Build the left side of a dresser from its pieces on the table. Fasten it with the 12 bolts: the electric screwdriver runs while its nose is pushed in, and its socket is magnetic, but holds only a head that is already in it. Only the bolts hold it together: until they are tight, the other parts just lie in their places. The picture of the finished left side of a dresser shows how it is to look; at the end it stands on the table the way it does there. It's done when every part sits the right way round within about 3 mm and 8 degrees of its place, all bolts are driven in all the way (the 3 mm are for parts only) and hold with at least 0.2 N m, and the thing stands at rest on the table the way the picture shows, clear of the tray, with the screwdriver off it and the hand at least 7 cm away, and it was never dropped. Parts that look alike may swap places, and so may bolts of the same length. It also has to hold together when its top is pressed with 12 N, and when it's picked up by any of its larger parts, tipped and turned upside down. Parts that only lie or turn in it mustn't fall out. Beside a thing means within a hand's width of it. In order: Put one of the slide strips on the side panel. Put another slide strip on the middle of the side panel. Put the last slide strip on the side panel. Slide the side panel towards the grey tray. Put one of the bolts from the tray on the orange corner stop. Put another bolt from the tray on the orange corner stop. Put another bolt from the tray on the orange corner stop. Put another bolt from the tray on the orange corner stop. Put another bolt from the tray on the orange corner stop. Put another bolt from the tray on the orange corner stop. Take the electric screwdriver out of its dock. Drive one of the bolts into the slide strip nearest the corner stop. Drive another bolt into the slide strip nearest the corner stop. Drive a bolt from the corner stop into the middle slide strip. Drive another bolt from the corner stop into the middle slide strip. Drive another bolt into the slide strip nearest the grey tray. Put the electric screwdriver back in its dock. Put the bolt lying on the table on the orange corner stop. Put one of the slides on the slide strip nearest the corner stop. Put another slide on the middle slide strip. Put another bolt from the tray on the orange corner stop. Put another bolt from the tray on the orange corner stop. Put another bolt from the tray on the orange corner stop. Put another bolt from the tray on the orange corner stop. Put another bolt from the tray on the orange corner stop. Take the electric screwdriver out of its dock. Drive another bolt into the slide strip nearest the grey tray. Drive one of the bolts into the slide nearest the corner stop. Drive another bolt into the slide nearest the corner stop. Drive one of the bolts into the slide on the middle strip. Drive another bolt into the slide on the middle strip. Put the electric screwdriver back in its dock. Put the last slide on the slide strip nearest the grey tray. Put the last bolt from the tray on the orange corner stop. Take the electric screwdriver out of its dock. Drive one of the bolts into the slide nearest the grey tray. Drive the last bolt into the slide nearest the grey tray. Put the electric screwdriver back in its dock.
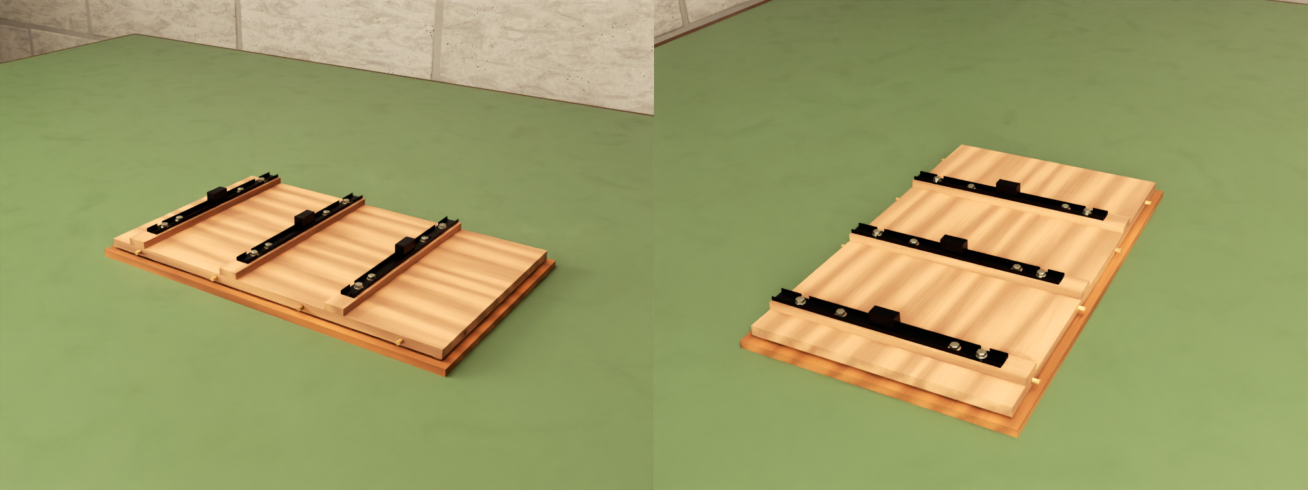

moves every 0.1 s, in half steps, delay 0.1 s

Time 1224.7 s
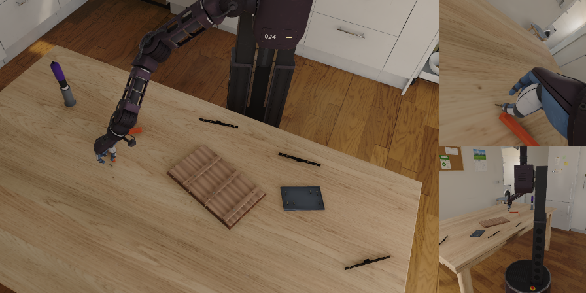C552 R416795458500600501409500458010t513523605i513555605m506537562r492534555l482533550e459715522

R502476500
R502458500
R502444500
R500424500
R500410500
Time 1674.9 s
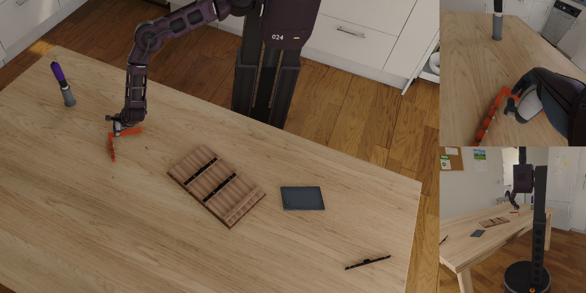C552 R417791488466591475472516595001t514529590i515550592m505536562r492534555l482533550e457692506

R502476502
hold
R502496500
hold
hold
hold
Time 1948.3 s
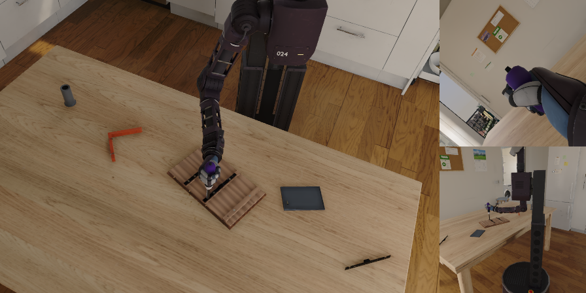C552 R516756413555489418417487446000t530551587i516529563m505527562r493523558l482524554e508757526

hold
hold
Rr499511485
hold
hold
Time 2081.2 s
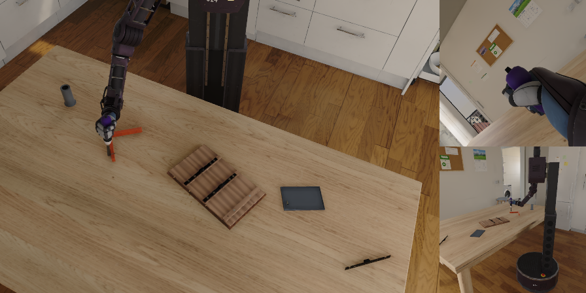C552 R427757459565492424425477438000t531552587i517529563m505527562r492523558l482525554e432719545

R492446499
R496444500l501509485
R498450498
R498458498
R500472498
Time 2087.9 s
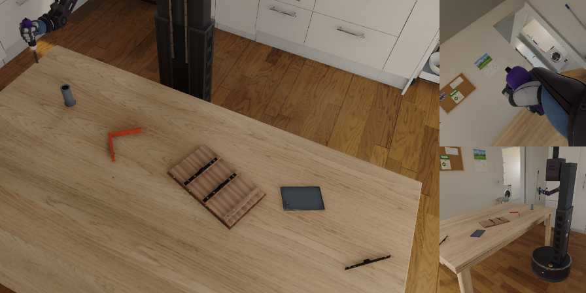C552 R338731549526491404405478477000t531552587i516529563m505527562r493524558l482525554e375710646

R566496443501500492500
R569498439501500492500
R569498439501500492500r498511485
R569500441500500494500
R564500447500500494500
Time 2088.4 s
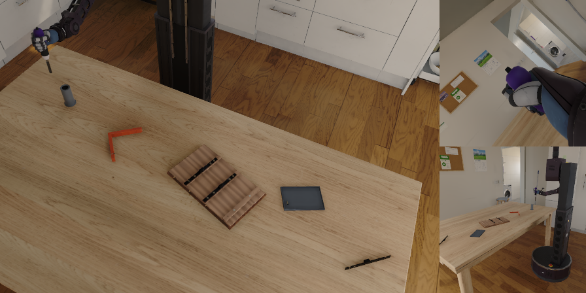C552 R352731536525489404404484477000t531552587i516529563m505527562r493524558l482525554e386719640

R558500452500500494500m499512485
R543510463r499511485
R528524476502500498500
R515530489
R506528496
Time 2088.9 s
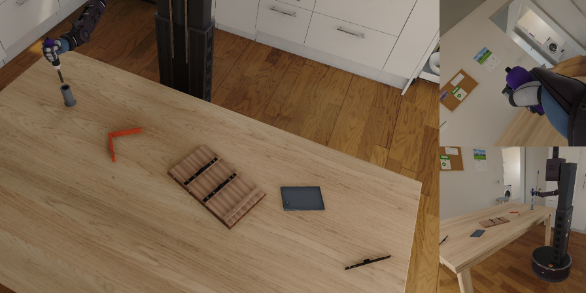C552 R364734525524488404403488478000t531552587i516529563m504527562r492524558l482525554e395725632

R504518500l501509486
hold
Rr500511485
Rm500512486
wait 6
Rm500512485
R500508498
R500524498r499511485
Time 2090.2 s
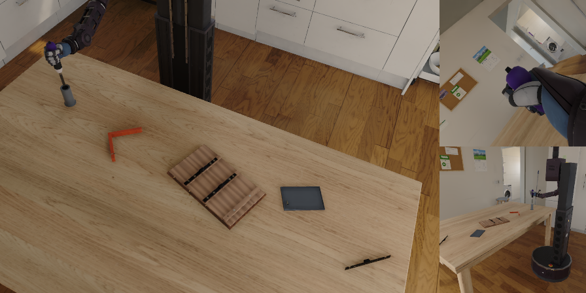C552 R364737525524488404403488477000t531552587i516529563m504527562r493524558l482525554e395726631

R500540498
R502550498
R502554496
R504554498l500509485
R502546498
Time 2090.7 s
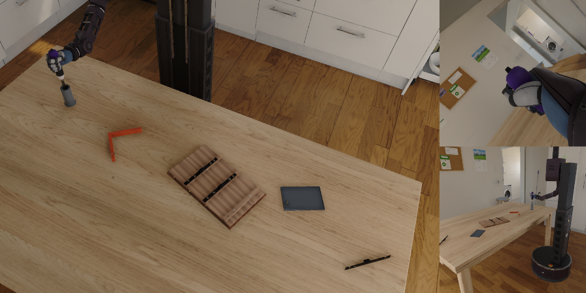C552 R364746525524488404403488477000t531552587i516529563m505527562r493524558l482525554e393726626

R502538500
R500530498
R502522500l501509486
R502514500
hold
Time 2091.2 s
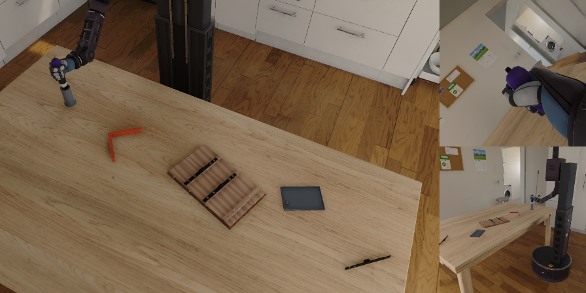C552 R364756525524488404403488477000t531552587i516529563m505527562r493524558l481524553e393726620

hold
Ri502509479
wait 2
Ri501509479
Rm501512486l502509485
hold
R502502498
R502504498m500512486
R502506498
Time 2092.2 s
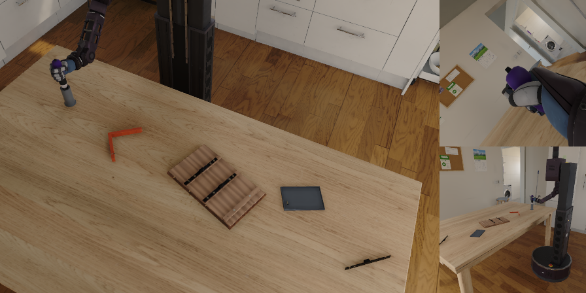C552 R364757525524488404403488477000t531552587i517529563m505527562r493523558l482524553e393726619

R502506500
R502508500
R502508500
R502506498m499512486
R502506498
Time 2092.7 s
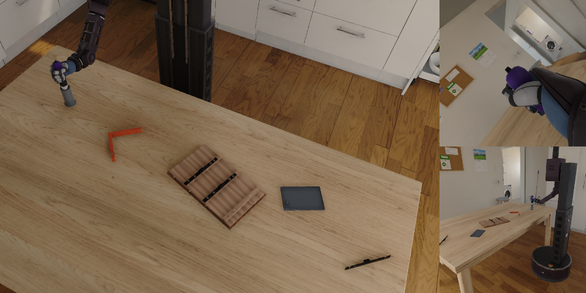C552 R364759525524488404403488477000t531552587i517529563m505527562r493524558l482524553e393727618

R502506500i500509479l502510486
R502506500
R502506500500500500500
R500508500
R502498498r498511485
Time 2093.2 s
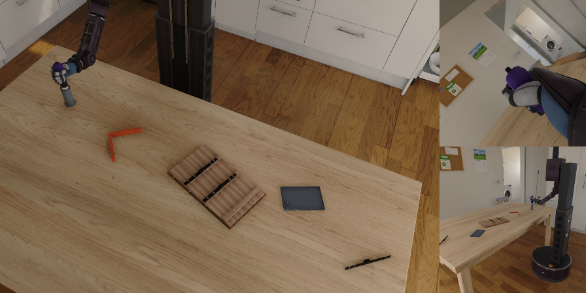C552 R364760525524488404403488478000t531552587i516529563m504527562r493524558l482525554e393727616

hold
R500498500500500500500
R502498500i501509479
Rm500512486r499511485l501509485
hold
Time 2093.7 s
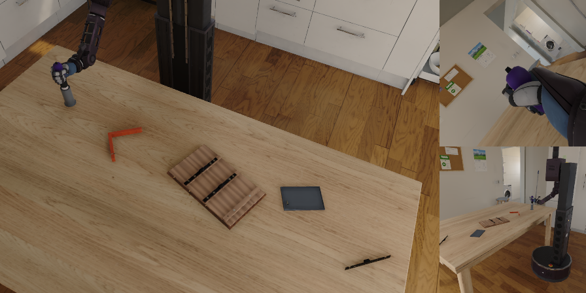C552 R364760525524488404403488478000t531552587i516529563m504527562r492523558l482525554e394727617

hold
Rt498502499i501503493m500504495r500506493l499505494
R502500500500500500500t499497503i501501502m500503498
Rt496482514i501507525m500507513r500503500l500503498
Rt491460518i502532540m499529536r498515529l500504514
Rt488453513i501556535m499555540r497545543l498523533
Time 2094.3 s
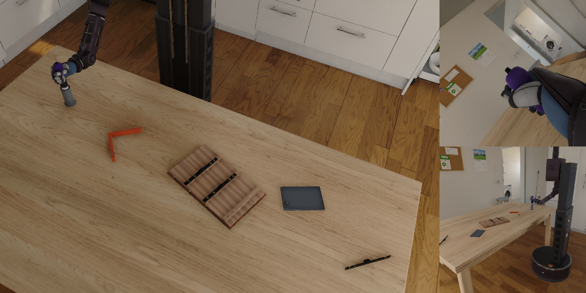C552 R364760525524488404403488478000t530545592i517530570m504528565r492524561l480526556e394727616

Rt487462505i500550518m499550529r495560538l496554532
Rt490473498i500532501m500534510r498553516l497558517
Rt493486497m500517500l498539500
Rt496491497i500505498m500509499r501512498l501512496
Rt498496499i500503499m500506499l500506497
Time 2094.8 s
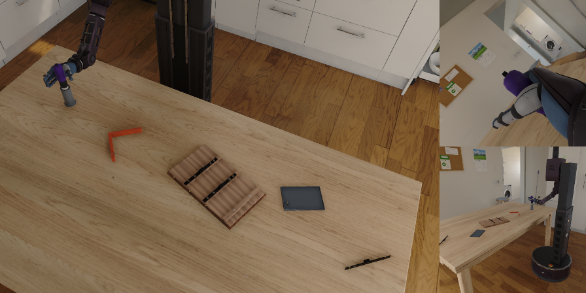C552 R364760525524488404403488478079t514493605i518586605m504584606r489586603l476582589e393727616

hold
hold
R502500502
R496502520
R493504542
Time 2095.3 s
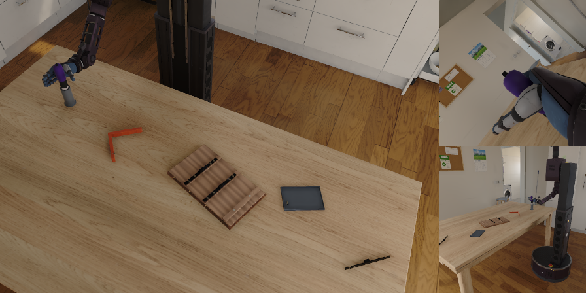C552 R364760525524488404403488478081t512489603i518589604m504589605r489590602l476588586e394727617

R485504565
R482500583
R479482589
R482460583
R485434563
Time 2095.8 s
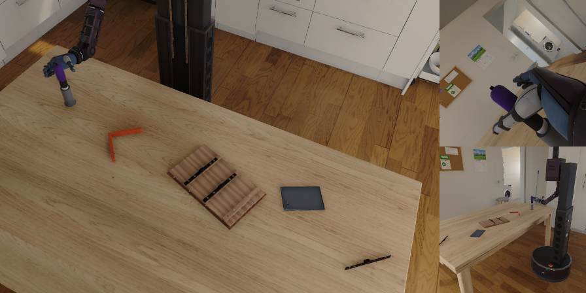C552 R361760541524488404403488478081t512490603i518589604m504589605r489590602l476588586e391724630

R489414545
R492404529498500500500
R496406522
R499414516
R501422512
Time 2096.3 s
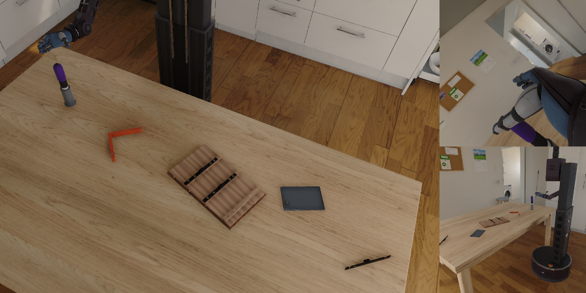C552 R358743552524488404403489478081t512490603i518589604m504589605r489590602l476588586e388716650

R499434508
R500444506
R498456504
R500468504
R500482502
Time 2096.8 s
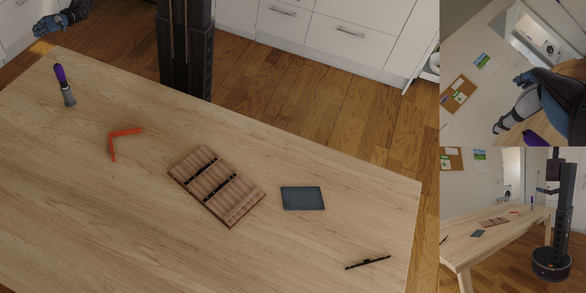C552 R357725555524488404403488478081t512490603i518589604m504589605r489590602l476588586e389711658

hold
hold
hold
hold
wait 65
B500501500
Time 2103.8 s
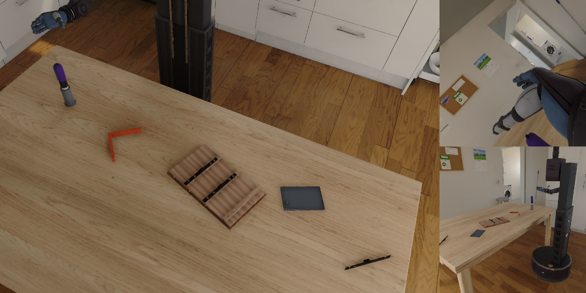C552 R357723555524488404403488478081t512490603i518589604m504589605r489590602l476588586e389710659

B500503500
B499508500
B499512500
B499517500
B498521500
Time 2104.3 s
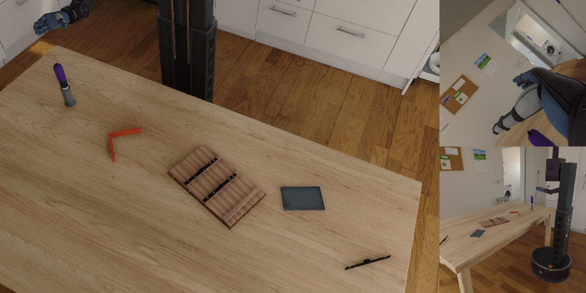C552 R360723554524488404403488478081t512490603i518589604m504589605r489590602l476588586e392710658

R502500496 B498526500
B498530500
B497534500
B497538500
B497541500
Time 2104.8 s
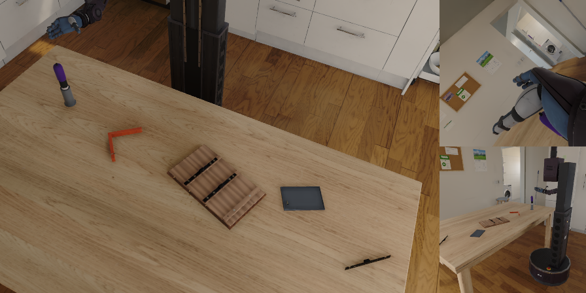C552 R374723548524488404403488478081t512490603i518589604m504589605r489590602l476588586e405710653

B496545500
B496549500
B496553500
B496555500
B495559500
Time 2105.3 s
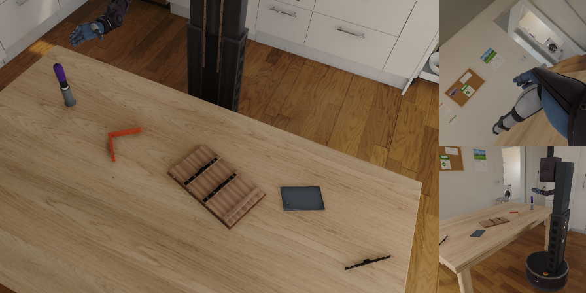C552 R398723539524488404403488478081t512490603i518589604m504589605r489590602l476588586e427710645

B495562500
B495565500
B495567500
B494570500
B494571500
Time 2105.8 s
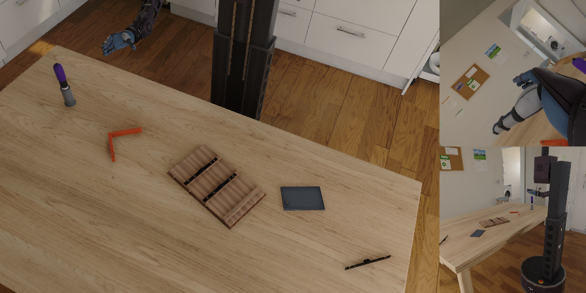C552 R429723527524488404403488478081t512490603i518589604m504589605r489590602l476588586e458710633

B494573500
B494575500
B494577500
B494578499
B494577499
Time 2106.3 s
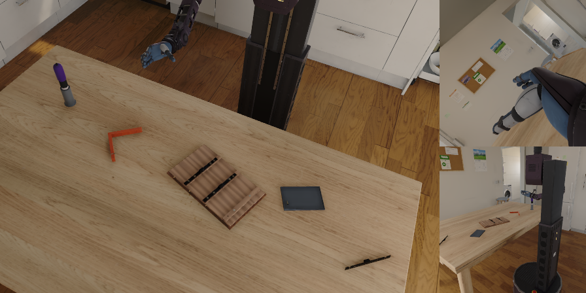C552 R465723514524488404403488478081t512490603i518589604m504589605r489590602l476588586e494710619

B494578500
B494579500
B493579500
B493579500
B494578500
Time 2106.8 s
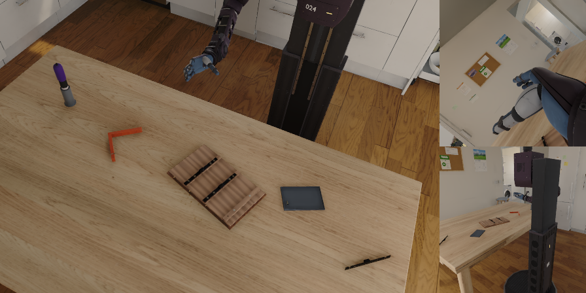C552 R504723499524488404403488478081t512490603i518589604m504589605r489590602l476588586e532710605

B494579500
B494578500
B494576500
B494575500
B494572500
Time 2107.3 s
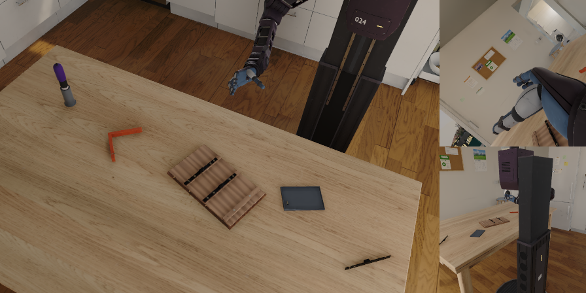C552 R542723484523488404403488478081t512490603i518589604m504589605r489590602l476588586e570710590

B494571500
B494569500
B495566500
B495564500
B495561500
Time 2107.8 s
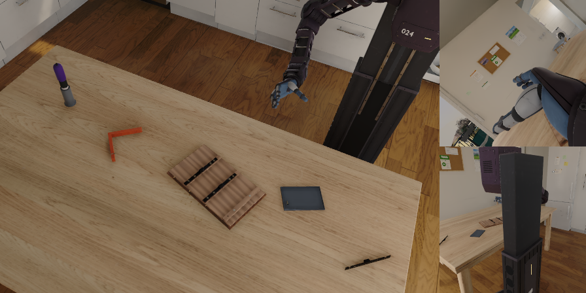C552 R575723472523488404403488478081t512490603i518589604m504589605r489590602l476588586e604710577

B495558500
B496555500
B496552500
B496548500
B496545500
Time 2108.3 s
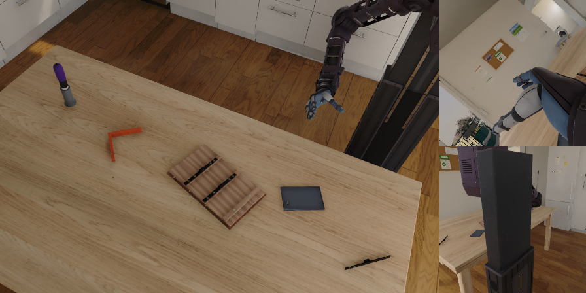C552 R602723461523488404403488478081t512490603i518589604m504589605r489590602l476588586e632710566

B497540500
B497537500
B497533500
B498529500
B498524500
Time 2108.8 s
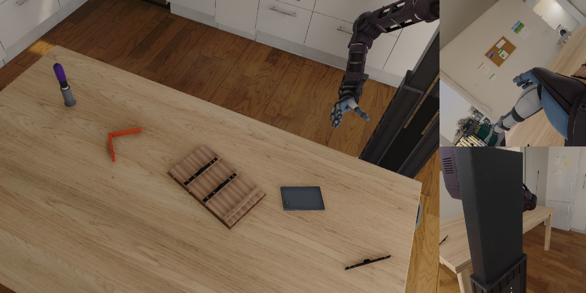C552 R619723455523488404403488478081t512490603i518589604m504589605r489590602l476588586e651710559

B498520500
B499515500
B500511500
B500506500
B500504500
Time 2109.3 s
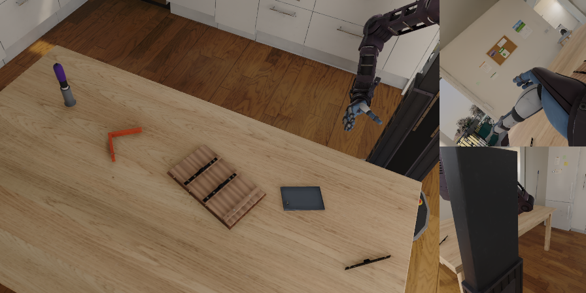C552 R629723451523488404403488478081t512490603i518589604m504589605r489590602l476588586e660710555

B503509500
B509521500
B516534499
B521545499
B524552500
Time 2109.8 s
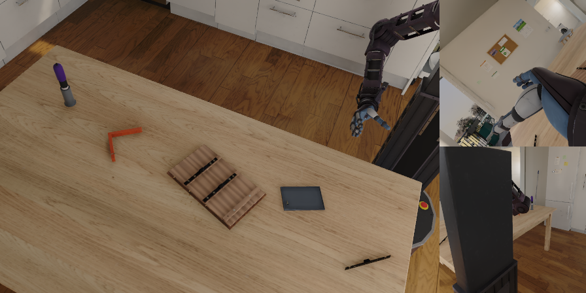C552 R636723444523488404403488478081t512490603i518589604m504589605r489590602l476588586e667710549

B526557500
B526557500
B525554500
B522548500
B517537500
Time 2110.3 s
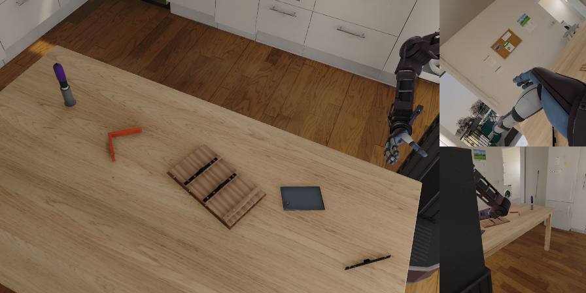C552 R656723418523488404403488478081t512490603i518589604m504589605r489590602l476588586e687710525

B512526500
B506513500
hold
hold
hold
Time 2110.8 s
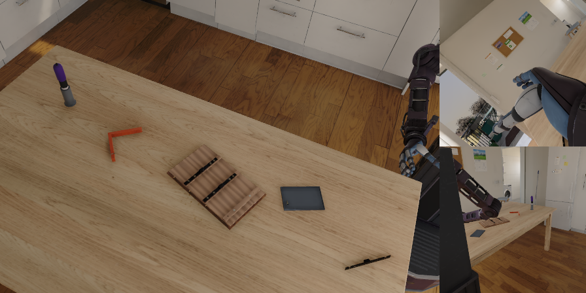C552 R662723411523488404403488478081t512490603i518589604m504589605r489590602l476588586e695710515

hold
hold
hold
hold
hold
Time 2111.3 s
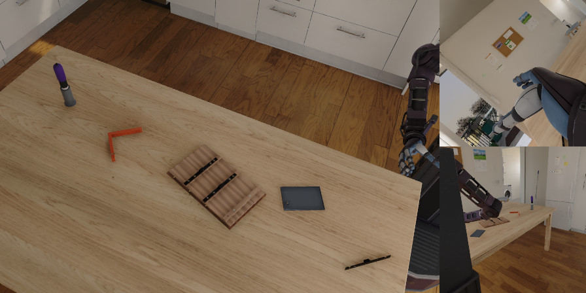C552 R662723411523488404403488478081t512490603i518589604m504589605r489590602l476588586e695710515

hold
hold
hold
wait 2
R500508498
R502522498e498522500
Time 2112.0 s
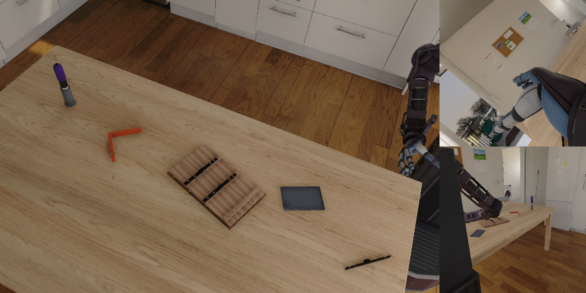C552 R662723411523488404403488478081t512490603i518589604m504589605r489590602l476588586e695710515

R502538498e500540502
R502552498e500558502
R500560498e498564502
R500568498e498570502
R502572498e496578504
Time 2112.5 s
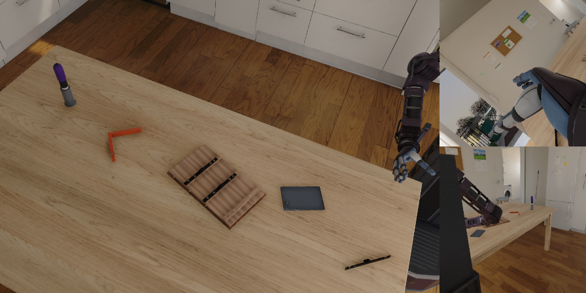C552 R662734411523488404403488478081t512490603i518589604m504589605r489590602l476588586e695719515

R502572498e494582506
R502570498e491584509
R500562498e489582513
R502552498e487576515
R502538498e487564517
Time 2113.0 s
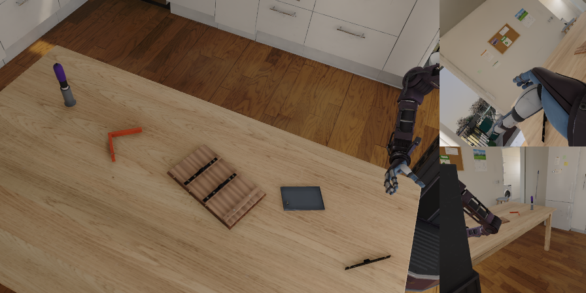C552 R662751411523488404403488478081t512490603i518589604m504589605r489590602l476588586e696733513

R502524498e487548517
Re487530515
hold
hold
hold
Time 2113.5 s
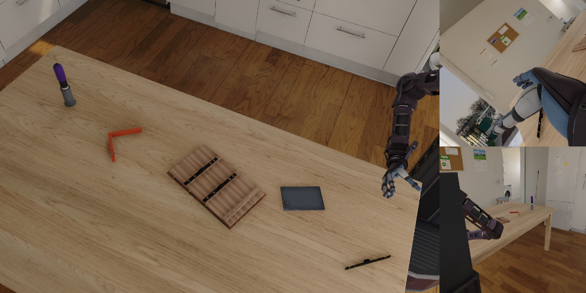C552 R662755411523488404403488478081t512490603i518589604m504589605r489590602l476588586e695742515

hold
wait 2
Rm500499500
Ri498500500m500485499r500492501l500499501
Ri497500500m500463489r501467497l501483506
Ri496500500m501452469r502446475l505457499
